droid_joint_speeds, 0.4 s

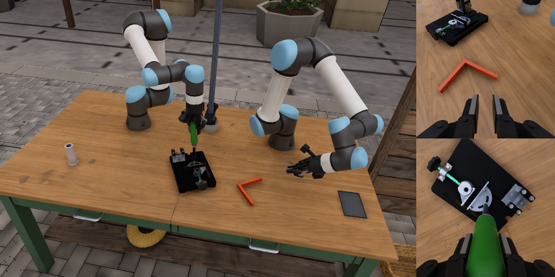R joints 37 3 103 105 90 -118, 375 -14 242, 0 0 -100, -43 -90 0, 32. L joints -35 13 103 69 67 20, 481 434 178, -33 -71 -62, -90 43 0, 17. Camera 1505 226 1048, -79 -12 -60, -18 98 3

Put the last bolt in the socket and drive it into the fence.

[0.00, 0.01, 0.04, 0.05, 0.00, 0.00, 0.72, 0.00, 0.00, 0.00, 0.00, 0.00, 0.00, 0.80]
